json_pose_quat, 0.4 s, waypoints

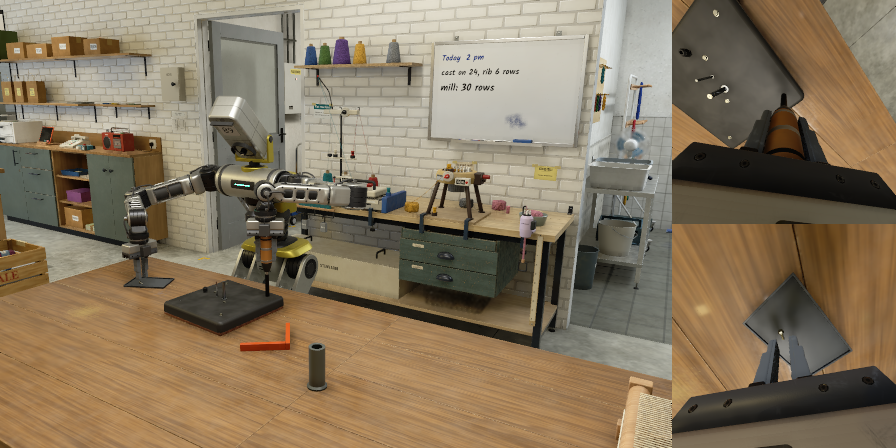R 446 -187 38, 1 0 -100, -100 6 -1, 15. L 371 326 172, 0 0 -100, -55 83 0, 35. Base. Camera 1606 1366 666, -82 -52 -24, -54 84 0
{"right": {"position": [0.446, -0.187, 0.038], "rotation": [0.003, -0.686, 0.727, -0.002], "gripper": 0.015}, "left": {"position": [0.371, 0.326, 0.172], "rotation": [0.003, -0.290, 0.957, 0.001], "gripper": 0.035}, "base": [0.000, 0.000, 0.000]}

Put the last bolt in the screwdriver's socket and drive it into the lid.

{"left": {"position": [0.371, 0.326, 0.167], "rotation": [0.000, -0.296, 0.955, 0.000], "gripper": 0.025}}
